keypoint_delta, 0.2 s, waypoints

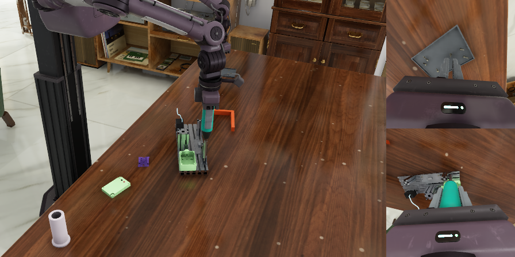R 75 681 1100, 0 100 0, 9 0 -100, 36. L 162 836 1897, 1 100 0, -66 0 75, 8. Base. Camera 873, 2 54 84, 100 -4 0

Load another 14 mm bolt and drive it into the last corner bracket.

R500503500500499491498499510 L500500500493500508506500492 B500500500
